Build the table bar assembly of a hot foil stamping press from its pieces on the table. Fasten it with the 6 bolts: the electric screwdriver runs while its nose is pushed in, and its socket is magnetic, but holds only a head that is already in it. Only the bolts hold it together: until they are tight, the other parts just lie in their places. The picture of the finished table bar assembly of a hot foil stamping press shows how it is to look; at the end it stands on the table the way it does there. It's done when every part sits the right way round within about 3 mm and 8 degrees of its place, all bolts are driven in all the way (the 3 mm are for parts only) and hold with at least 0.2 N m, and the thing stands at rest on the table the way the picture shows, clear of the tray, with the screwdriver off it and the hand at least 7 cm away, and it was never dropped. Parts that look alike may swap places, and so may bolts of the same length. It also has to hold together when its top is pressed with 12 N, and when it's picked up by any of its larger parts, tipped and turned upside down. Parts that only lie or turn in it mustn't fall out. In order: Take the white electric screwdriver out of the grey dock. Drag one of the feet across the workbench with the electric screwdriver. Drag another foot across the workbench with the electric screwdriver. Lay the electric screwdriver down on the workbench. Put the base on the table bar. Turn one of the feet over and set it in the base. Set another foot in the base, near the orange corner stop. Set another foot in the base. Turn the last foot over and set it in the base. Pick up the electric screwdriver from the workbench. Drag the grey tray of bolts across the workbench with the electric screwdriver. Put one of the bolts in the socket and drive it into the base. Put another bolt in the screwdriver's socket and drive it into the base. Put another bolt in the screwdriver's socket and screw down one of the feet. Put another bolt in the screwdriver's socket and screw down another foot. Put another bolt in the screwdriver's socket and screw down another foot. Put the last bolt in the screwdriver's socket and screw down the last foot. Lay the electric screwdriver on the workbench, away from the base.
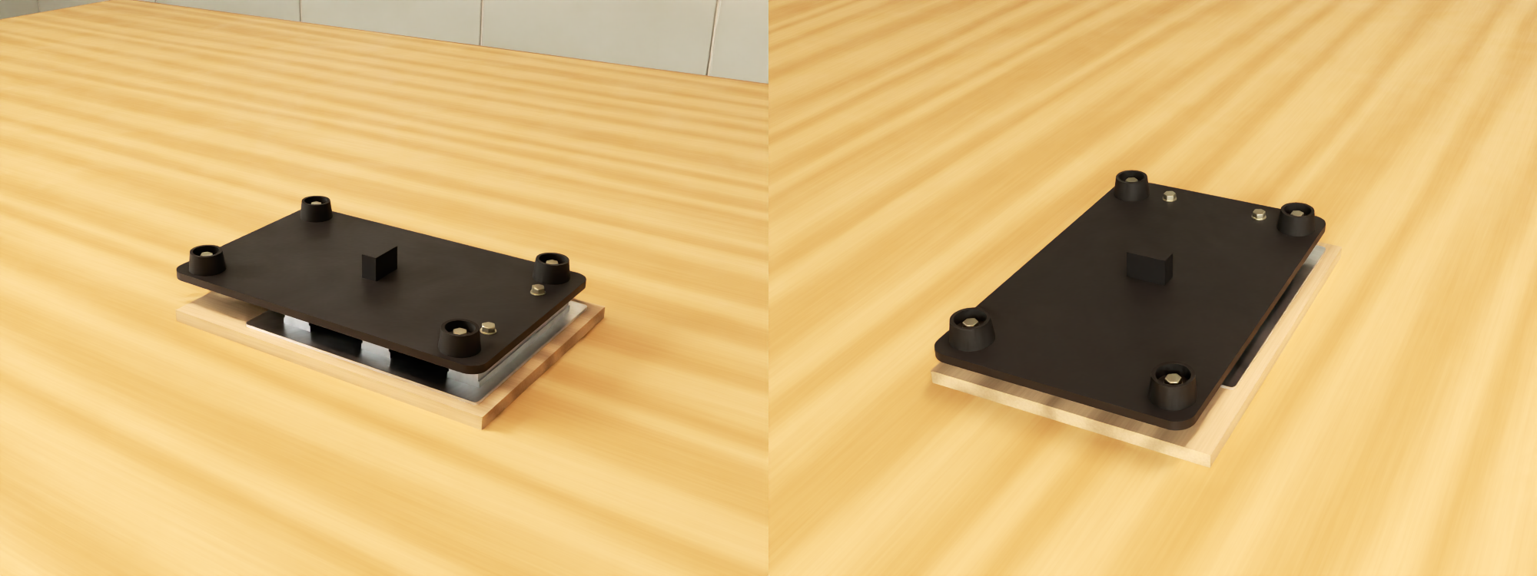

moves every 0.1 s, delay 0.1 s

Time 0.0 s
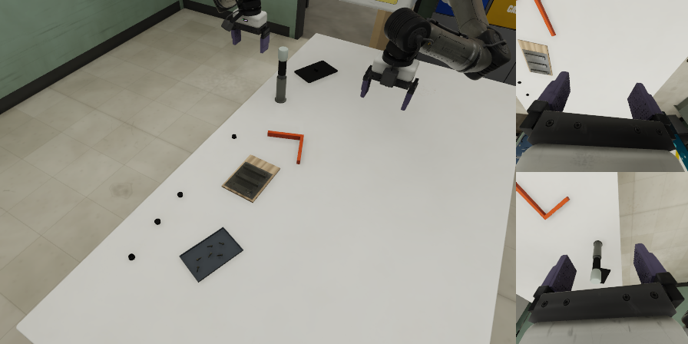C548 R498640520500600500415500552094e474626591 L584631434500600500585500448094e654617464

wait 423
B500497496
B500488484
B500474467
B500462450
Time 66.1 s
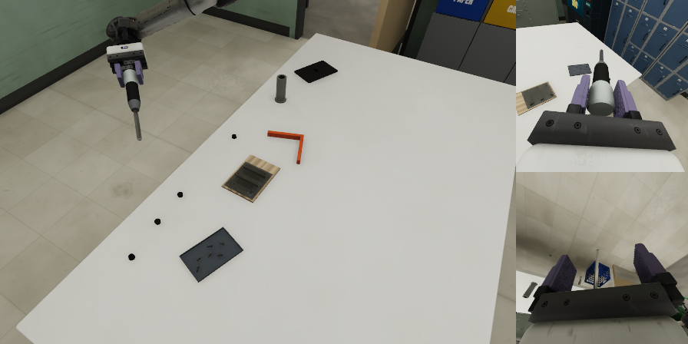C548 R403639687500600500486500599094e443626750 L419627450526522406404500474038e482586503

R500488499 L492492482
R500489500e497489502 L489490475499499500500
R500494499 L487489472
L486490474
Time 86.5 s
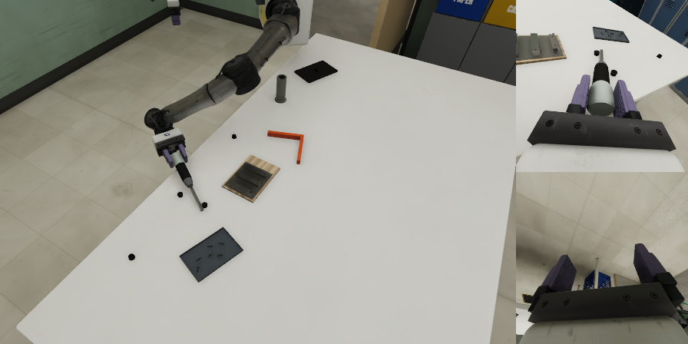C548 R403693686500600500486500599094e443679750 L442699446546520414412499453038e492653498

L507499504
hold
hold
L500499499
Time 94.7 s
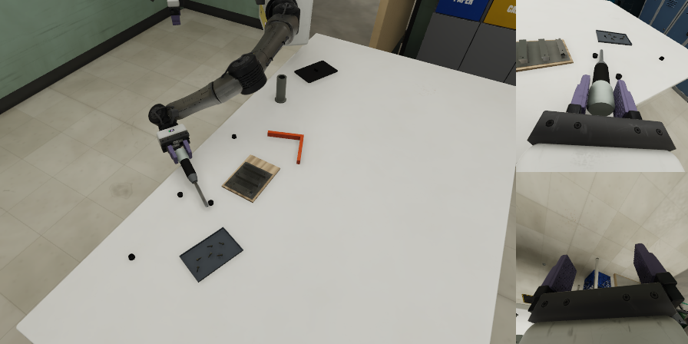C548 R403693686500600500486500599094e443679751 L443694447544521413411500455038e497650496

L495466496499519500500
L495466497500522499500
L497469498499521499500
L498477499499516500500
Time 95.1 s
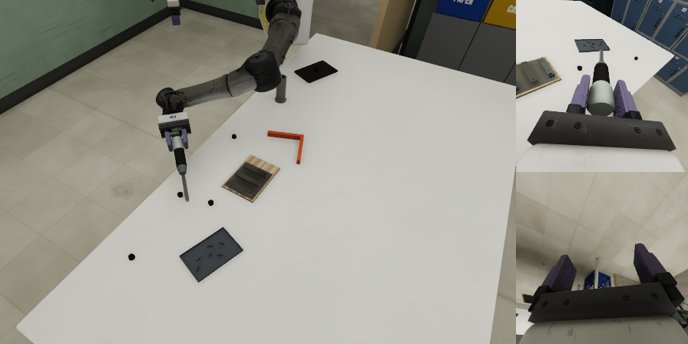C548 R403693686500600500486500599094e443679751 L442680446516521403401500484038e512645491

L498485500499510500500
L498492500499505500500
hold
hold
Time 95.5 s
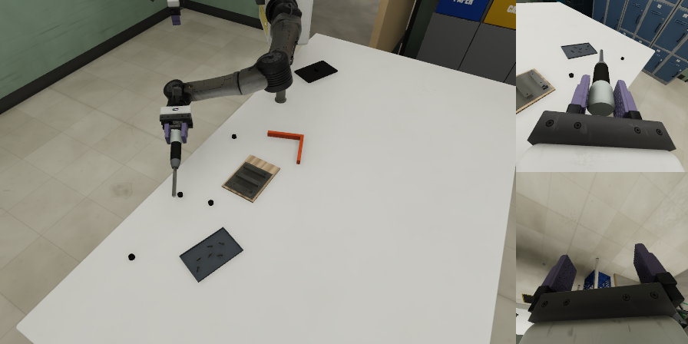C548 R403693686500600500486500599094e443679751 L441676446507520402400500493038e517645490

L500499500
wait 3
B497503500
B490508501
B481515501
B473523501
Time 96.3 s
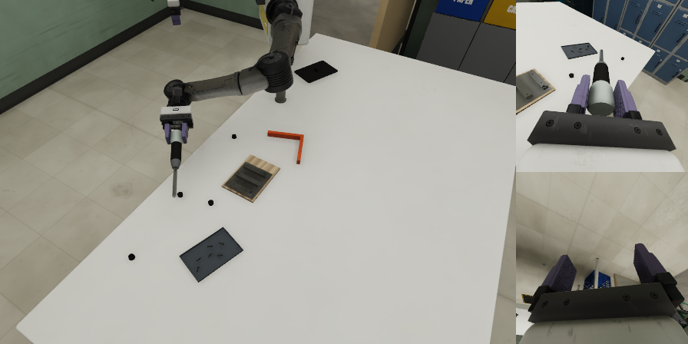C548 R405693685499600500486500599094e447679748 L443676445507520402400500493038e521645488

B465529501
B459533502
L501499499 B455537503
B451541503
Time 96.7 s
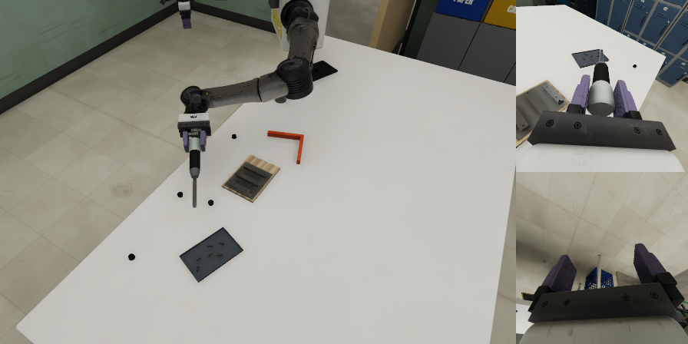C548 R423693673500600500486500599094e465679736 L462676433507520402400500493038e541645476

B449543502
B448543502
B449543502
B451542503
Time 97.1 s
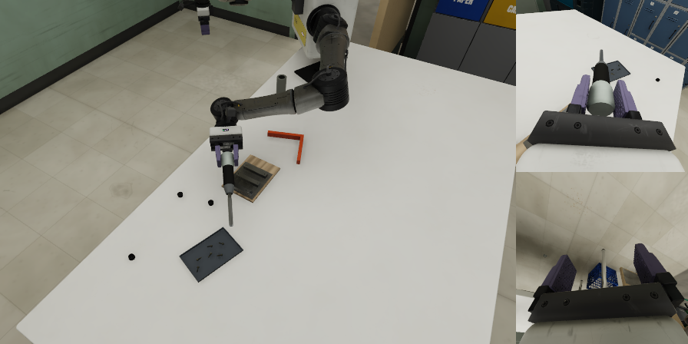C548 R447693657500600500485500599094e489679720 L489676417508520402400500492038e567645461

B455538502
B459534502
B465530502
B472524502
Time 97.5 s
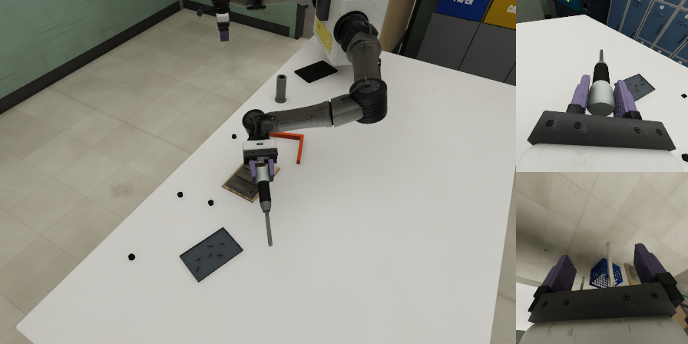C548 R469694643500600500484500599094e508679707 L511676404509520402400500491038e588645448

B480517501
B488510500
hold
hold
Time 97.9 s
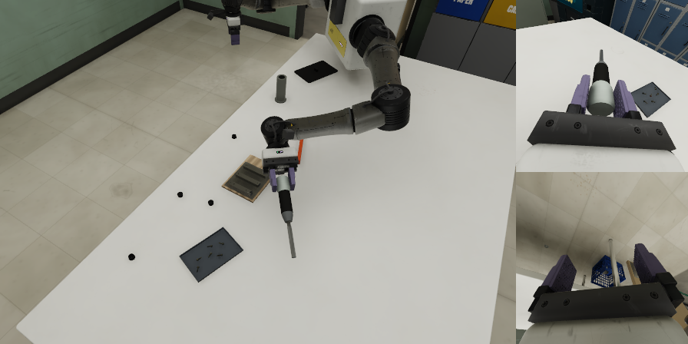C548 R477694637500600500484500599094e515679703 L521676398509520402400500491038e595645445

hold
hold
hold
hold
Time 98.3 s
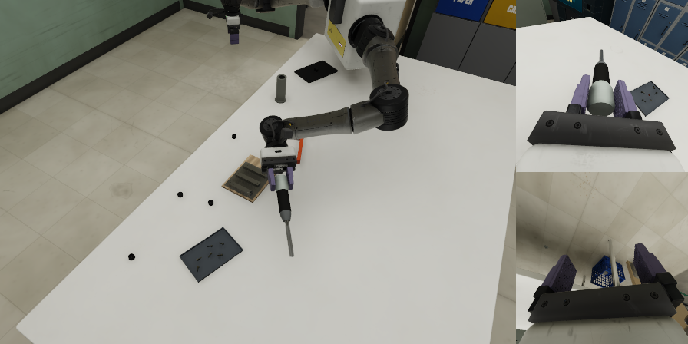C548 R476693638499600500484500599094e515679703 L519676399509520402400500491038e594645445

hold
hold
hold
hold
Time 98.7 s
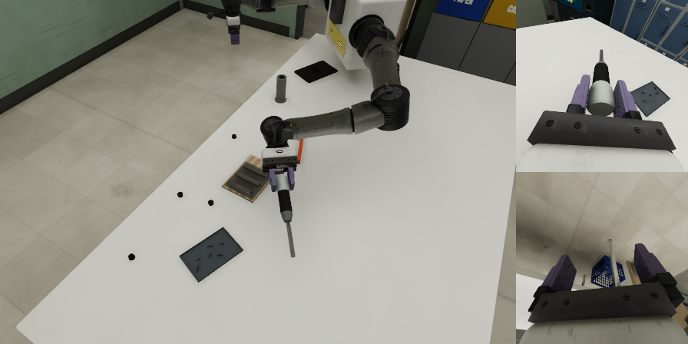C548 R476693638500600500484500599094e515679703 L520676399509520402400500491038e594645445

hold
hold
hold
hold
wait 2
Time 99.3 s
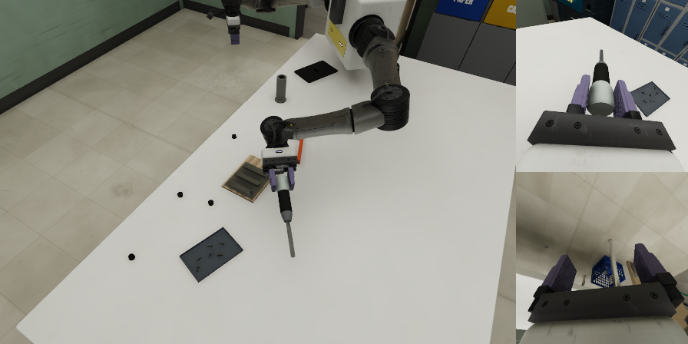C548 R477693638500600500484500599094e515679703 L520676399509520402400500491038e594645445

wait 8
L498499500
L494499500499502500500
L487500500499504500500
L477502499500507500500
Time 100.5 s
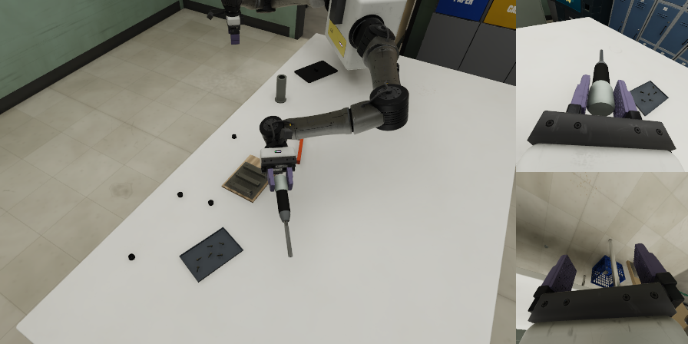C548 R477693638500600500484500599094e515679703 L517676399506520402400500494038e593645445

L467504500500510500500
L458505502499512500500
L452506504499514500500
L448505504500515500500
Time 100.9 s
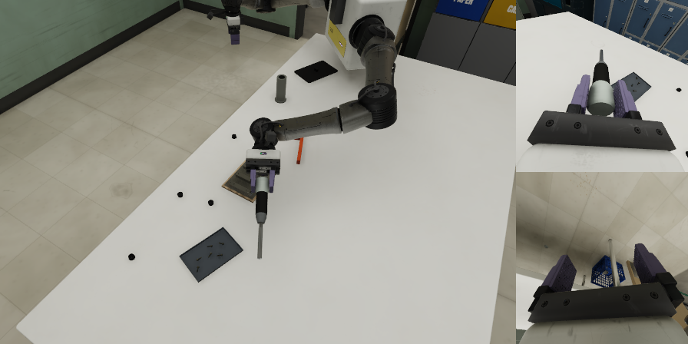C548 R477693638500600500484500599094e515679703 L500679400489520403401500511038e583645447

L447504503500515500500e468498509
Re500500500 L448503502499515500500
L448503502499515500500e469500512
Re499503500 L449505501499515500500
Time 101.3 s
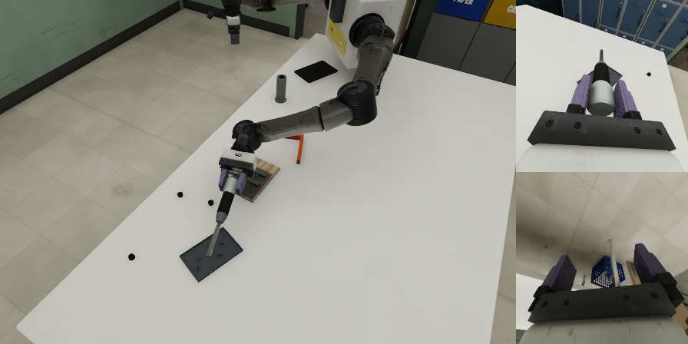C548 R477694638500600500484500599094e515678703 L478681401469521407405501532038e570646451

L448502501500516501500e467502516
L448505501500516500500
L449499501499515500500
L450503500499514500500
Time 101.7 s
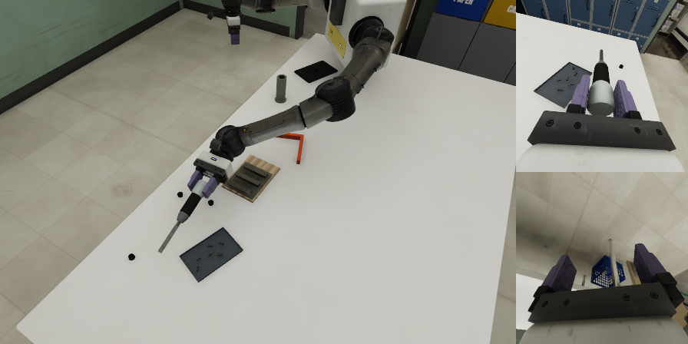C548 R477693638499600500484500599094e514679703 L453683401446521418417501555038e555648459

L454506500500514500500
L465510501500511500500
L478512502499508501500
L490511502
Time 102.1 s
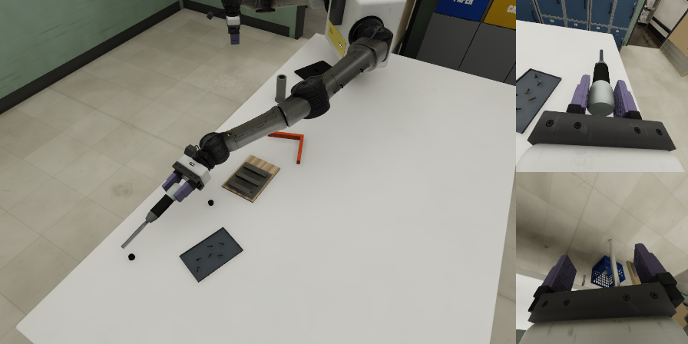C548 R476693638499600500484500599094e514679703 L441687402435521427425500567038e541657471

L498508500
hold
hold
hold
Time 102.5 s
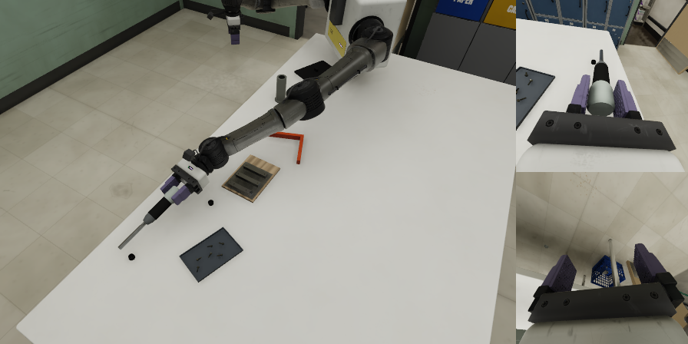C548 R477693638500600500484500599094e515679703 L440689402434521427426500567038e540659472

hold
hold
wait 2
L499499499500501501500
hold
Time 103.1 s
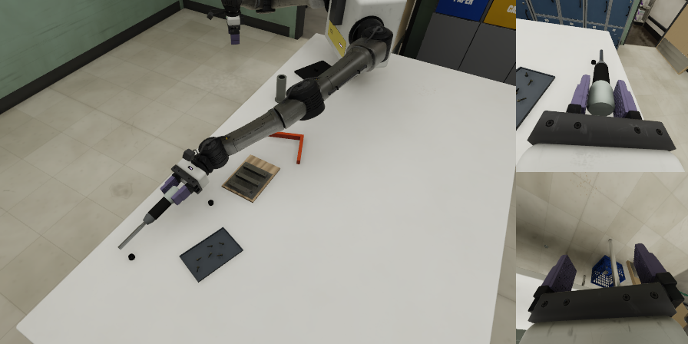C548 R477693638500600500484500599094e515679703 L440689402434521428426500567038e540659472

hold
hold
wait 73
L500501500
L499505501499499500500
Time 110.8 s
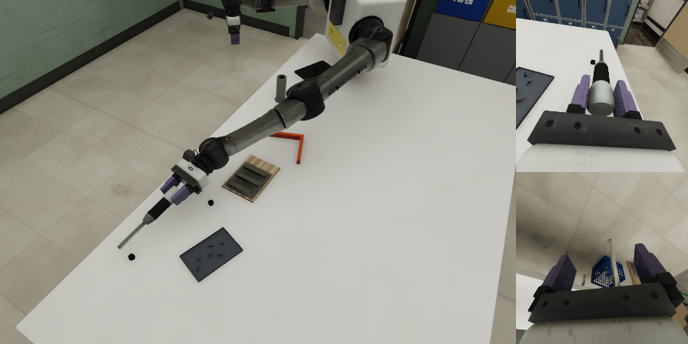C548 R477693638500600500484500599094e515679703 L440689402434521428426500568038e540659472

L499510501
L499515501500499500500
L500517499
L501515499
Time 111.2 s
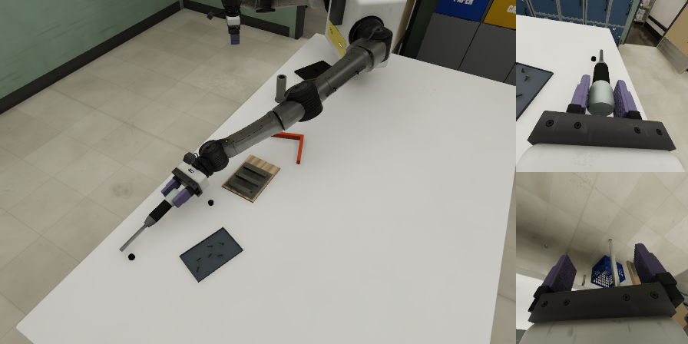C548 R477693638500600500484500599094e514679703 L440695402435521427425500567038e538664476

L504510496499498501500
L509504491499497501500
L514501487500495500500
L518498483500493500500
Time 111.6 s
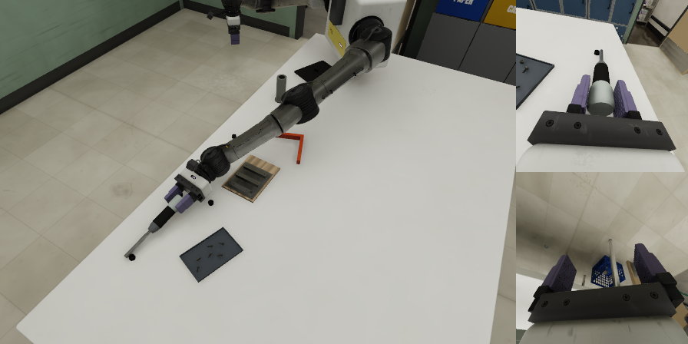C548 R476693638500600500484500599094e514679703 L443699400437521425423500564038e539666475

L518498481500491500500
L518498482499491501500
L518499484499491501500
L519498484500490500500
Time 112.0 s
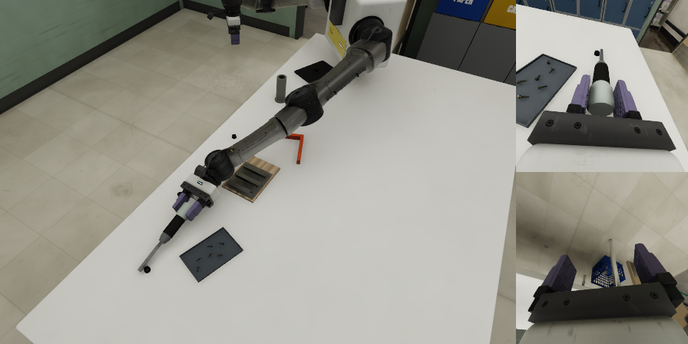C548 R477693638500600500484500599094e515679703 L451699393447521418416500554038e541666473

L519498485500490500500
L514498490499493500500
L508499495
L502499498499499501500
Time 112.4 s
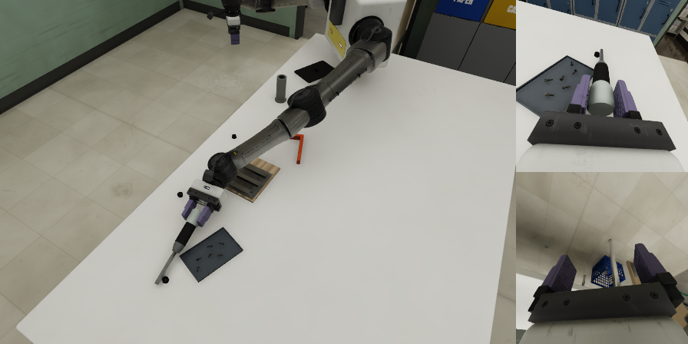C548 R477693638500600500484500599094e515679703 L458698388457521412410500544038e543665471

hold
hold
hold
hold
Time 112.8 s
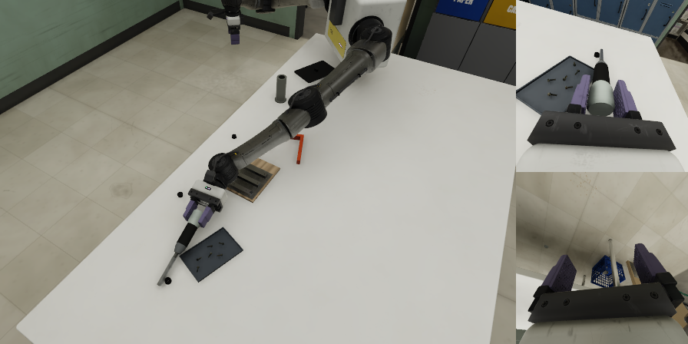C548 R477693638500600500484500599094e514679703 L458698387458521412410500543038e542665472

hold
hold
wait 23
L500499500500499500500
L500499502500497500500
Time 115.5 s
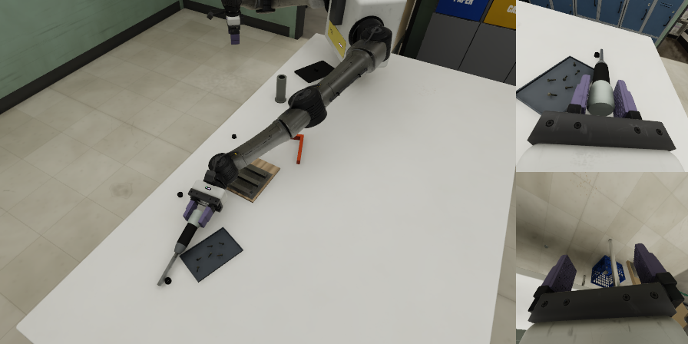C548 R477693638500600500484500599094e515679703 L458698387458521412410500543038e542665472

L501498504500495500500
L507498501500491500500
L514498497501488500500
L520499493500488500500
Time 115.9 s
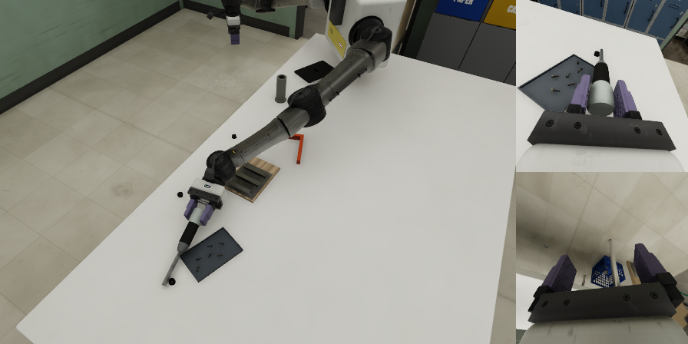C548 R476693638500600500484500599094e514679703 L461698388470523407405500531038e542665472

L523499490499488500500
L525499489499487500500
L524499491500488500500
L518500494500491500500
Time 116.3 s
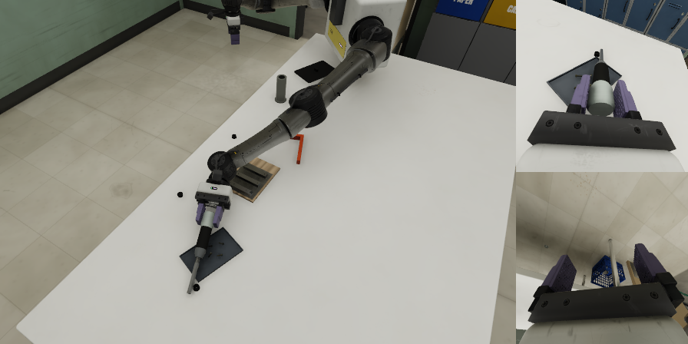C548 R477693638500600500484500599094e515679703 L470698384485522404401500515038e544665470

L512500496499494500500
L506500498
L502500499499499500500
hold
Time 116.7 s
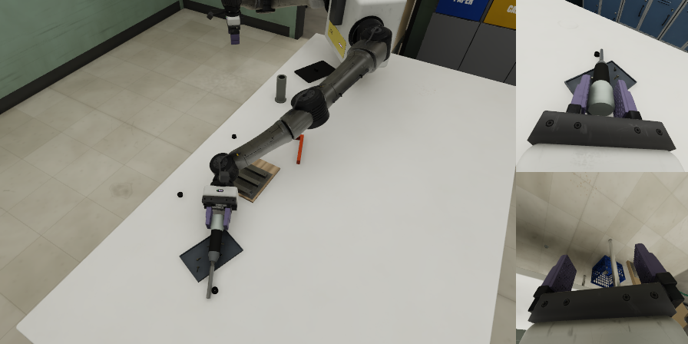C548 R477693638500600500484500599094e514679703 L475699383492522403400500508038e544665470

hold
hold
hold
hold
hold
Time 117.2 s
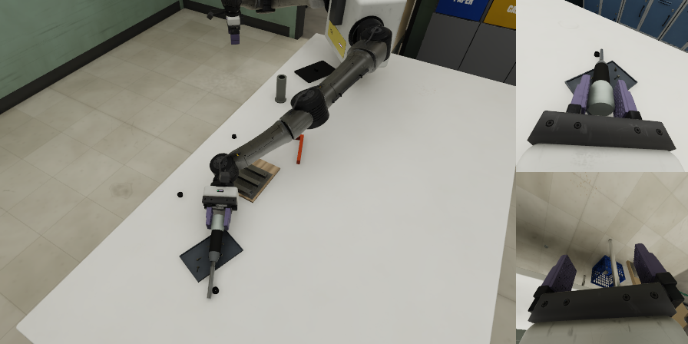C548 R477693638500600500484500599094e515679703 L475699383493522403400500508038e544665470

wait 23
L500499501500499500500
L501499504501497500500
L505499505501494500500
L513500504501490500500
L520500501501488500500
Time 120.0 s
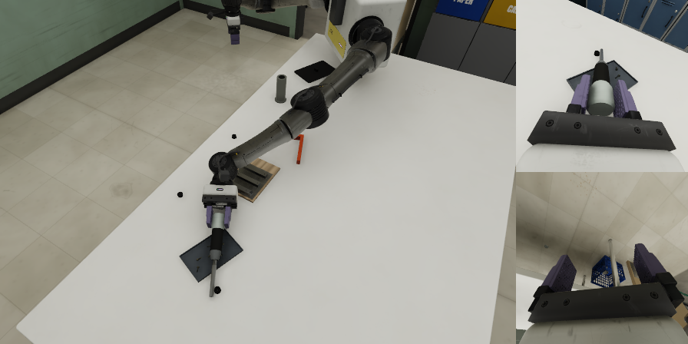C548 R476693638500600500484500599094e515679703 L476698385498523403400500502038e544664470

L524500499500487500500
L526499499500486500500e503496497
L525500500500486500500
L522499500500488500500
